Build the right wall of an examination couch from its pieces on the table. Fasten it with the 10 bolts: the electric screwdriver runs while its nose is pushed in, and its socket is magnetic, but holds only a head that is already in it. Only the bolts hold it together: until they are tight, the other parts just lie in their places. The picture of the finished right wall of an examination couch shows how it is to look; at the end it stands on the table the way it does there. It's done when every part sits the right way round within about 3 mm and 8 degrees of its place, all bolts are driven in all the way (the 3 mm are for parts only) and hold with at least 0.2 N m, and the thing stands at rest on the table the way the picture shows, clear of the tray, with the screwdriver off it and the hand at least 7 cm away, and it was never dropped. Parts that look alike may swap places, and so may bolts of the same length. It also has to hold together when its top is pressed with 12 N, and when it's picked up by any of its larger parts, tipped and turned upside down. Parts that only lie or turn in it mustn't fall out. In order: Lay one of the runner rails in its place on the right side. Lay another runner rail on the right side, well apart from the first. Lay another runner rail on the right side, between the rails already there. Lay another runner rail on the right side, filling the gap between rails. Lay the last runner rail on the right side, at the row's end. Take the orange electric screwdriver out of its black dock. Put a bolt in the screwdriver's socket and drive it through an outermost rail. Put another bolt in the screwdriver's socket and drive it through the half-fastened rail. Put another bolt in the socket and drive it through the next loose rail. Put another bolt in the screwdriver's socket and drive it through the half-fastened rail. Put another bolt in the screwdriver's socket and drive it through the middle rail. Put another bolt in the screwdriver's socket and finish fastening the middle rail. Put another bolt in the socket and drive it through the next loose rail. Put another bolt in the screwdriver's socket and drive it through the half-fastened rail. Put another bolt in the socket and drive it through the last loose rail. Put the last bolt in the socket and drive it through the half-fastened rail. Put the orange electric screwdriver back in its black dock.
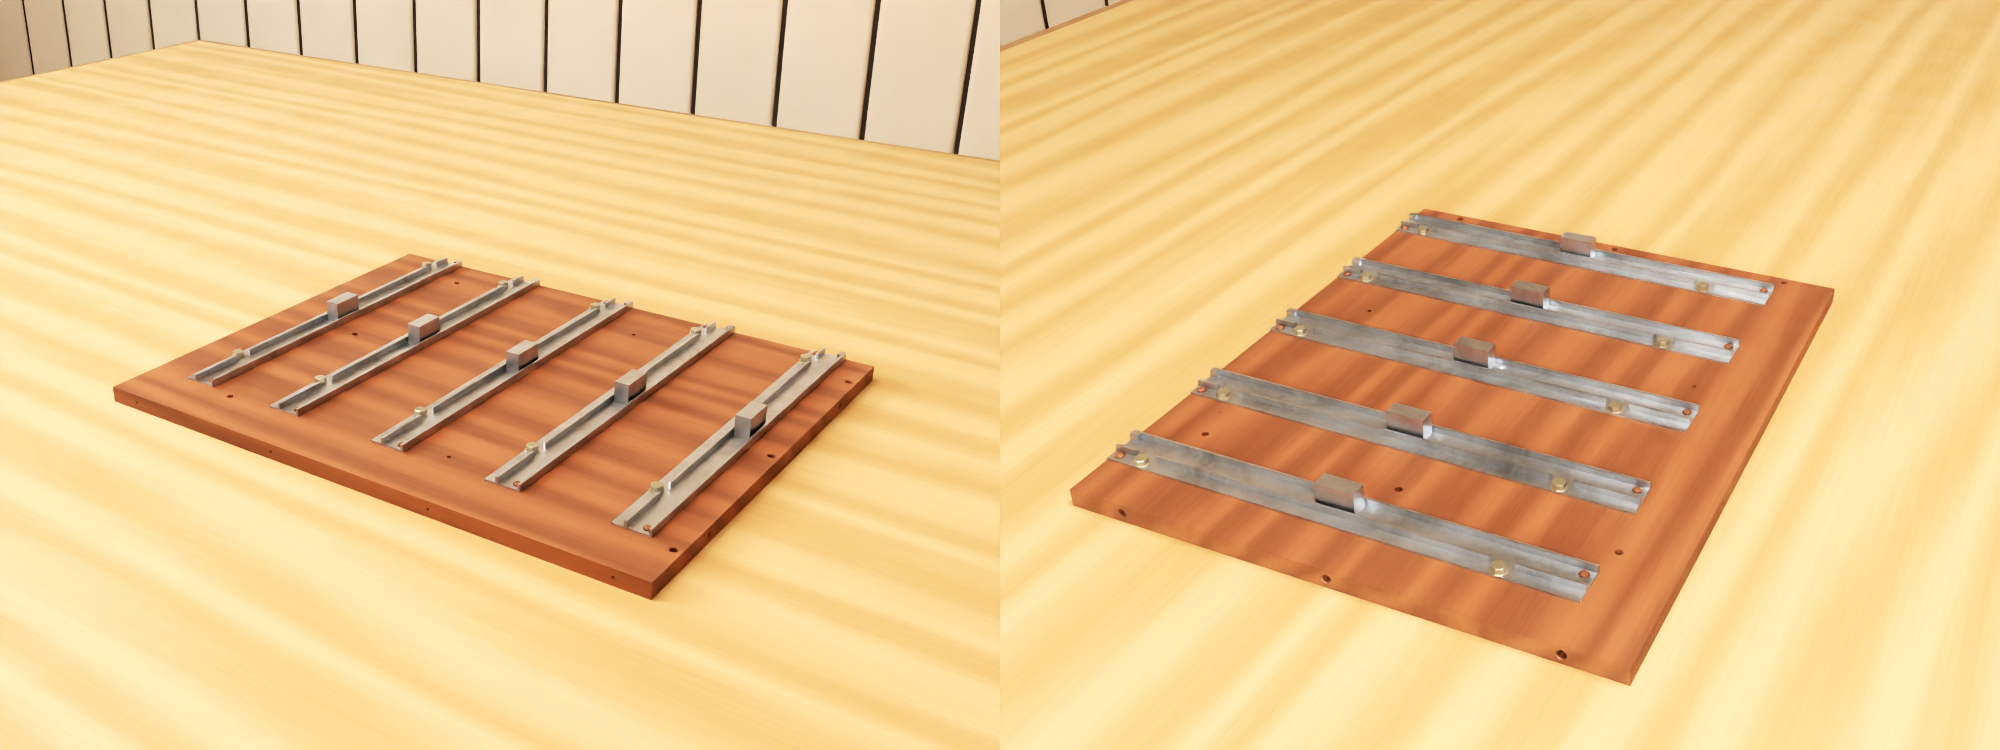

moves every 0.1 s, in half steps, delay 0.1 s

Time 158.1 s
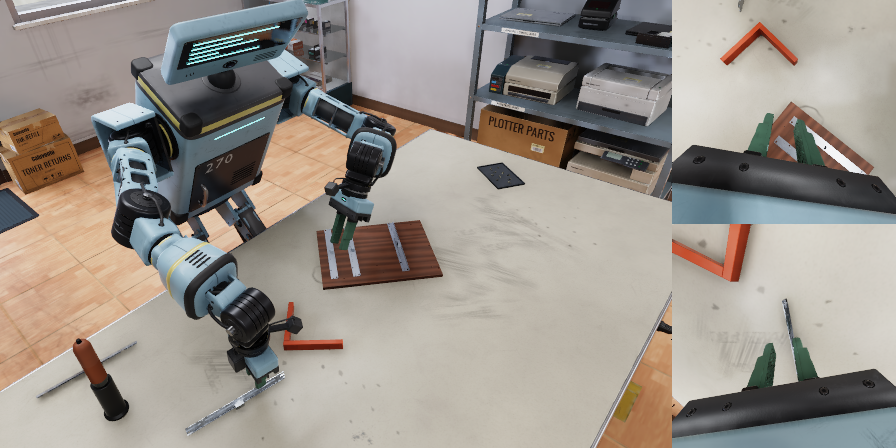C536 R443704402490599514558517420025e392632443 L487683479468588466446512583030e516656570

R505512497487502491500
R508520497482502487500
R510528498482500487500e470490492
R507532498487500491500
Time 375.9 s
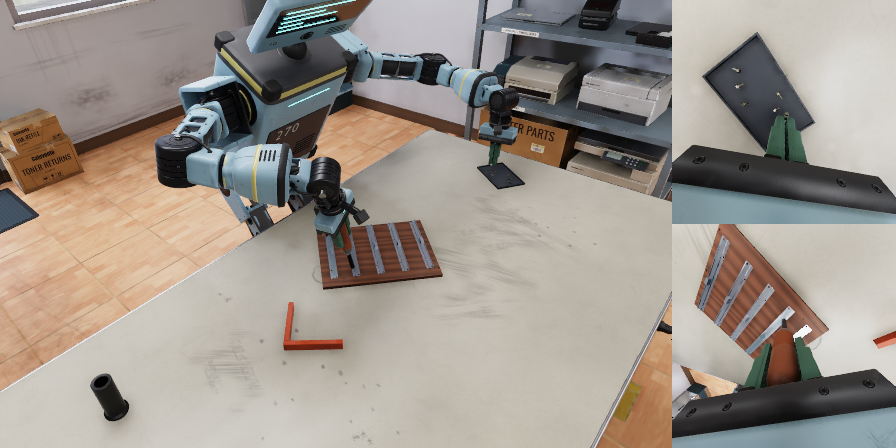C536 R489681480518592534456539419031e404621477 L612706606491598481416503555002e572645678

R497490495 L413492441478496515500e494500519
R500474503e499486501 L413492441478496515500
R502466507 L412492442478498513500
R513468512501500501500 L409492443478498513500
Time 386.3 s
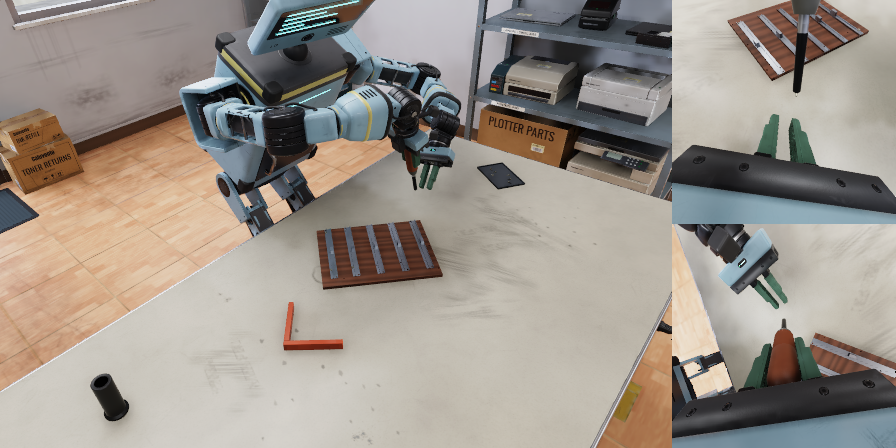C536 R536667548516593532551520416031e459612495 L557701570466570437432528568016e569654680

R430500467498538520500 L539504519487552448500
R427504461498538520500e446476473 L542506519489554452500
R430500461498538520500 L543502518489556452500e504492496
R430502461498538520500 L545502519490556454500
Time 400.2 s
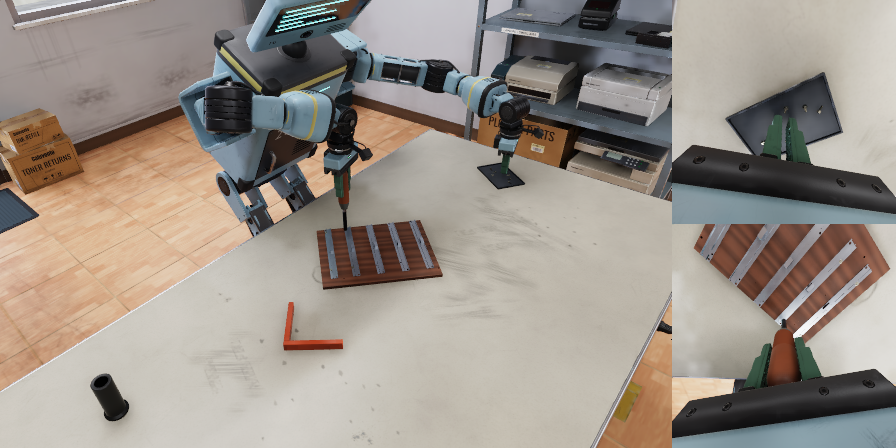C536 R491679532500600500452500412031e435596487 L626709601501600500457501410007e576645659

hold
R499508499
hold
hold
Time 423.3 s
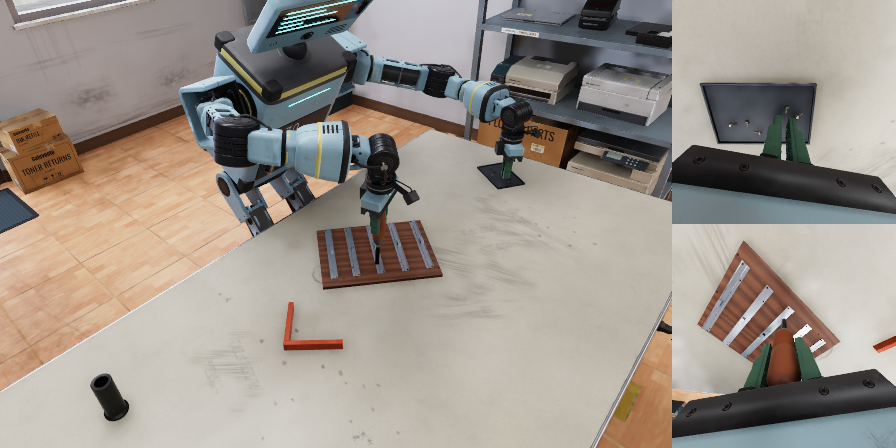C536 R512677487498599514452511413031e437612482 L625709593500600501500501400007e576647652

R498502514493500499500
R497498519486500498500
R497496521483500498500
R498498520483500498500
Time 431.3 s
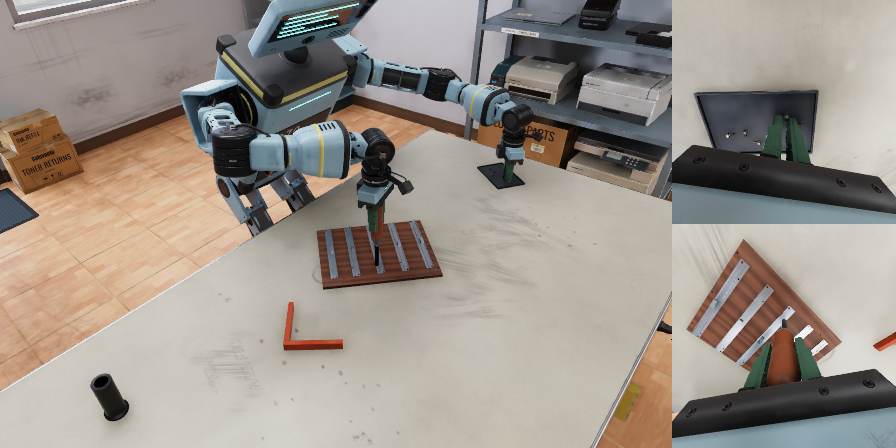C536 R511680493500600499453499412031e435617481 L626713593500600501498501400007e576650651

L501502499
R499512499 L501502499500500500497
hold
hold
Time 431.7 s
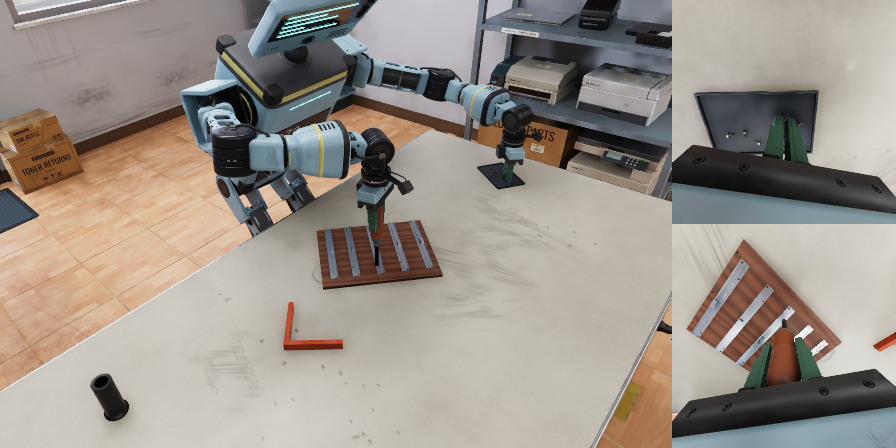C536 R511680493500600499452499412031e435617481 L626713593501600501498501400002e576650651

R500514500
hold
hold
hold
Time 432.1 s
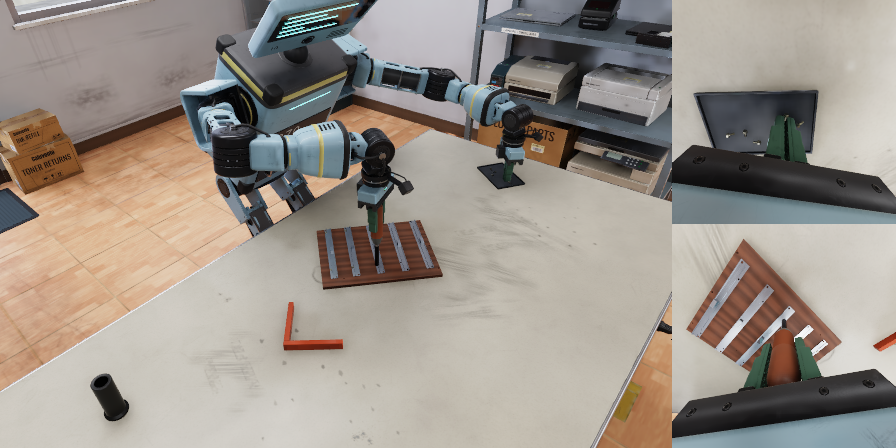C536 R511680493500600499452499412031e435617481 L626713593501600501498501400002e576650651

hold
hold
hold
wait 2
L500502500500500500505
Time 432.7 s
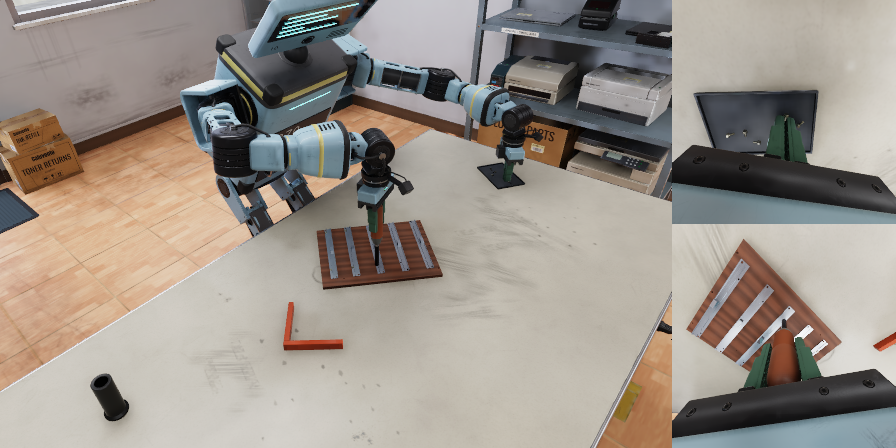C536 R511680493500600499452499412031e435617481 L626713593501600501498501400002e576650651

hold
hold
hold
L501502499501500501495
hold
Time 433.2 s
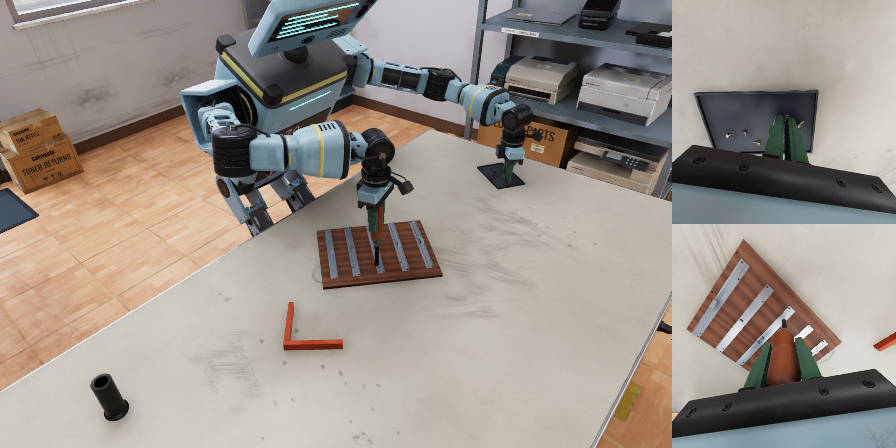C536 R511680493500600499452499412031e435617481 L626713593500600501498501400002e576650651

hold
hold
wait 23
R500512497503500500500 L500500500
R495506490508500497500 L500490500
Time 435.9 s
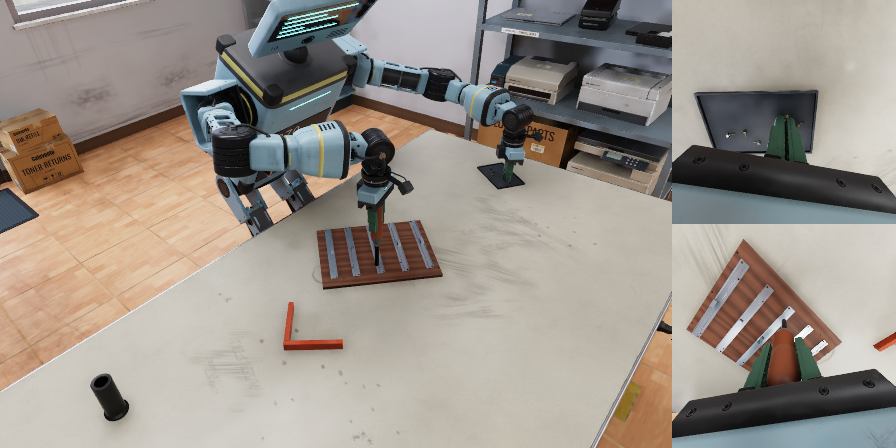C536 R511680493500600499452499412031e435617481 L626713593500600501498501400002e576650651

R492500482517500493500 L500480500499498499500
R484504473525500487500 L497478497496482502500
R481510467530500484500 L493484493493462505500
R480514468532500483500 L482488490490446508500
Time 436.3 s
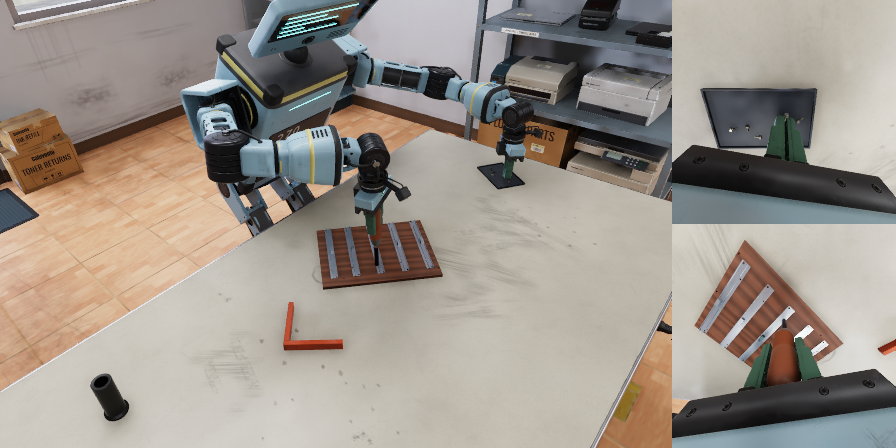C536 R509679487509598517453519414031e426622478 L626709593499600498512499401002e576649653

R481516470530500484500 L472492489491436510500
R484514473526500486500 L464492486491432513500
R489510479521500489500 L457494482492430515500
R492496490511500494500 L454496483494430516500e496502529
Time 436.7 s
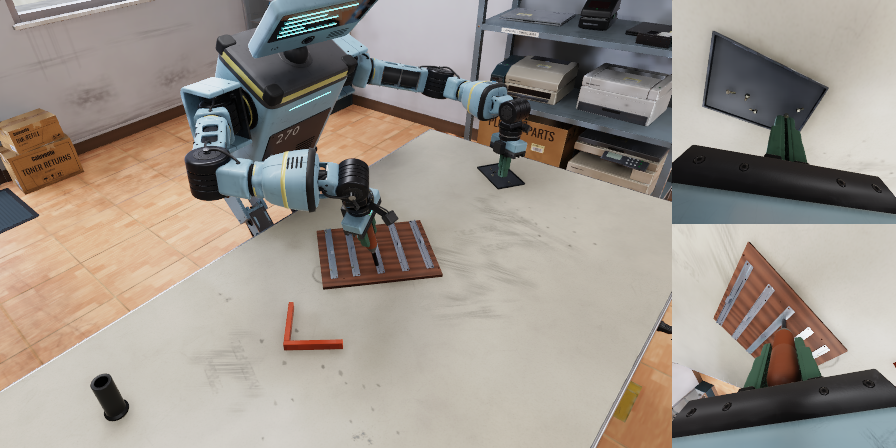C536 R505681481518592535456539419031e419629476 L619707590494599491553495416002e576651658

R497482500 L452496484492430517500
R503472503501500501500 L452496484493432520500
R503472505e511482502 L452496484494432522500
R512472516500498503500 L454496483496432523500e494506522
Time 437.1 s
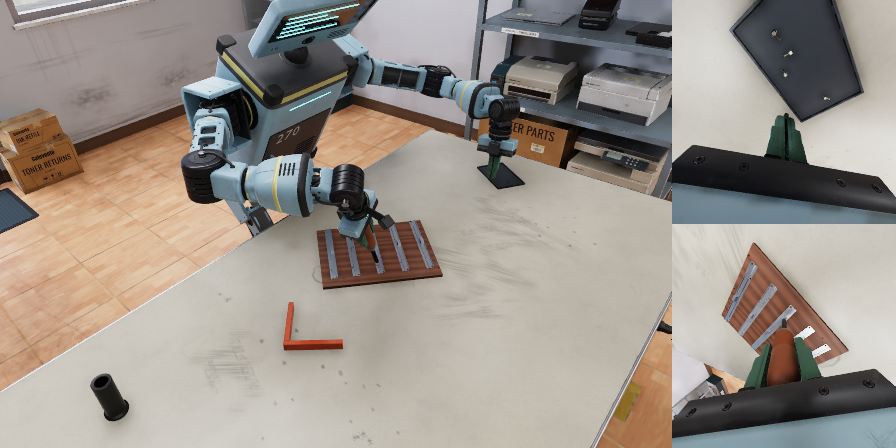C536 R505677481519591538456542421031e419627477 L609706587488598481589502454002e574651664

R523474529501498501500e524482503 L452494481496432523500
R531478547502498504500 L450502484499434526500
R538468550501498501500 L455490484497434527500
R538482556503498503500 L452498484500434530500
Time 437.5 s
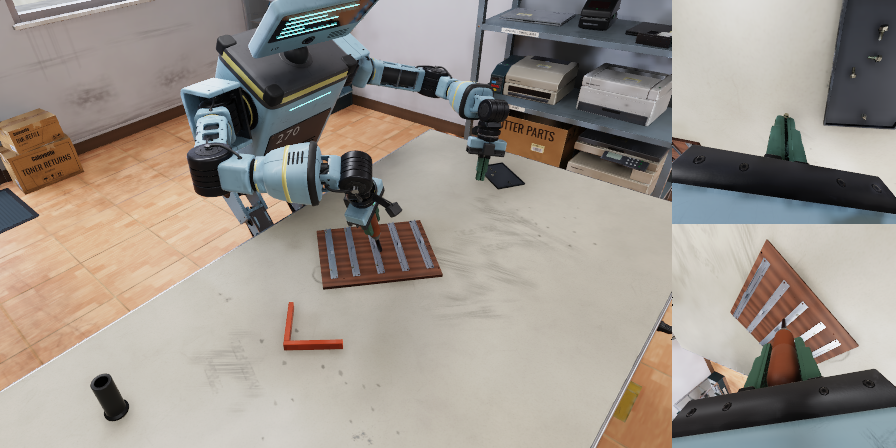C536 R511671488517591538457542420031e426624478 L598705583483594472598518503002e573654669

R537486558503500503500 L454498483500434530500
R537486560 L454498483500436533500
R539486559501498501500e543486515 L452496484502438534500e497502516
R540488557503498503500 L454496483503438535500
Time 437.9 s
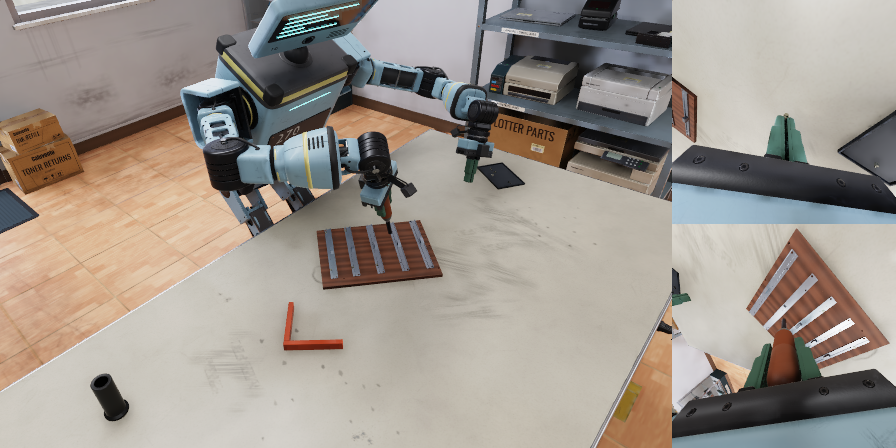C536 R519669501515591540457542420031e435622480 L588704579478590463578539548002e572655672

R543486560502498504500 L454496483503438535500
R540486563 L454496483503438538500
R539488562501500501500 L454496483505440539500
R539488559503498503500e545488524 L454494483505442539500
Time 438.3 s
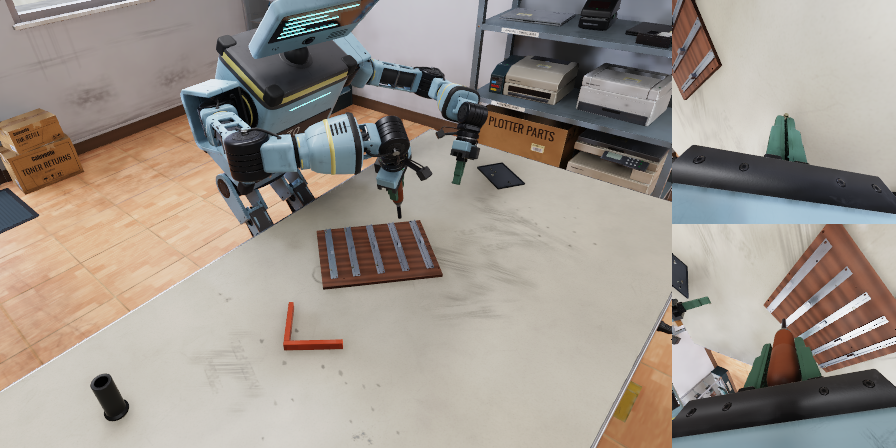C536 R528666515512591541457542420031e445620485 L578703575474585454535553577002e571657675

R539488559 L452496484505442542500
R537488560501500501500 L454496485507444544500e495502512
R537488560501500501500 L454496485508444545500
R540490557503498503500 L454496483510446546500
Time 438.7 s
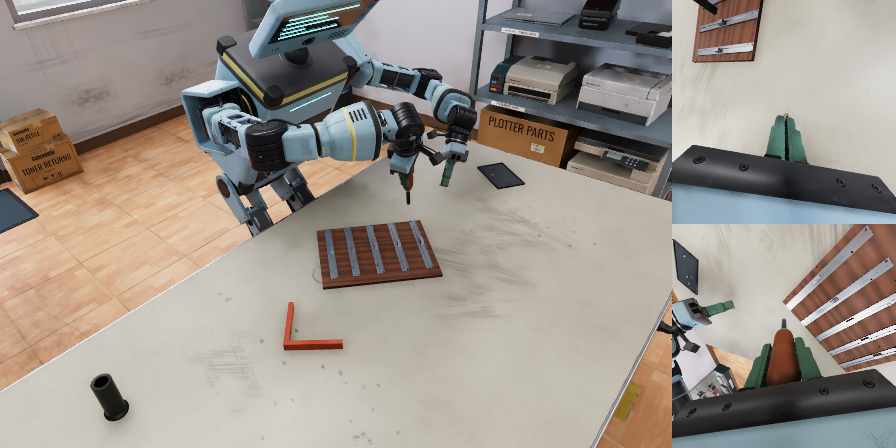C536 R537663529510590542456542420031e456618491 L566702571469577445475550583002e570658677

R539492559 L454496483510448546500
R537494558501498501500 L457494482510448549500
R534498552501498501500e545494540 L458494487510450549500
R528504544 L464494489510454546500e495504506
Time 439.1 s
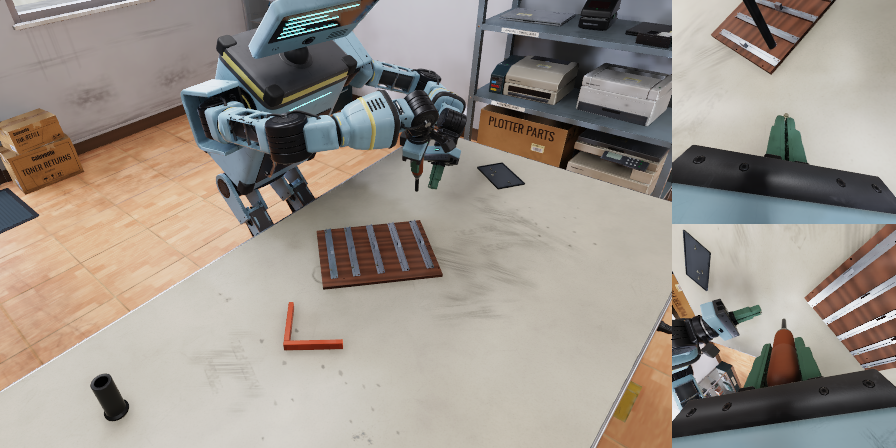C536 R545663540507590543457542420031e466618500 L558702568466571438435530570002e568659678

R525506536501500501500e530502530 L472498489511458542500
R517516523502500504500 L477502493509468535500e499512504
R513506512e514500515 L488494492504478525500
R502516504 L490504499504490514500e500510503
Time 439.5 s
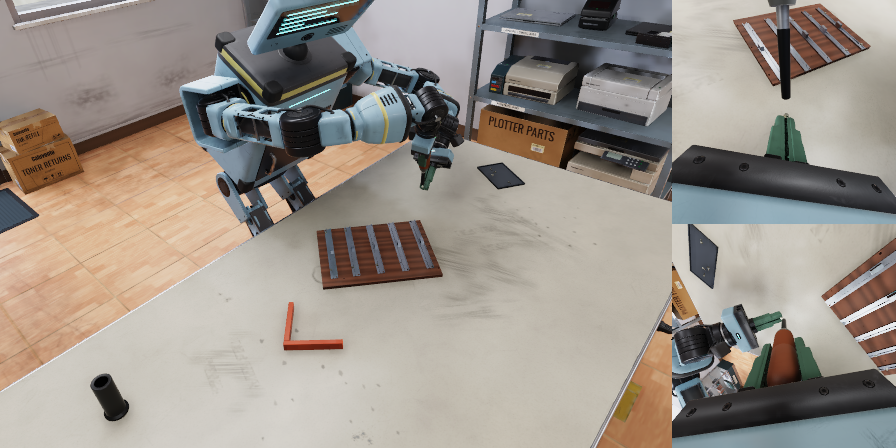C536 R549666547505590544456542420031e471620505 L551701566464565433412501548002e567661679

Re501492501
L497504503501500501500
hold
hold
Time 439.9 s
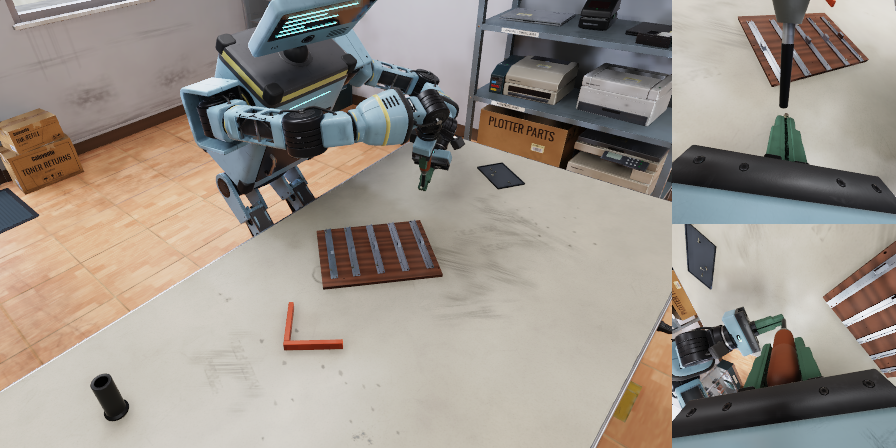C536 R550665548506590544456542420031e471619505 L551700566464564433412500547002e568660679

hold
hold
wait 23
R497504506
R498510511
